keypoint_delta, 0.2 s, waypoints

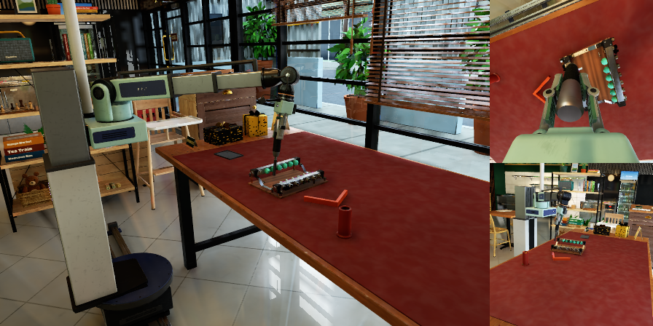R 116 352 1420, -22 97 -13, -28 7 96, 29. Base. Camera 593, -1 31 95, 100 4 0

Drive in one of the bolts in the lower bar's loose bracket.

R487497495496504533518500479
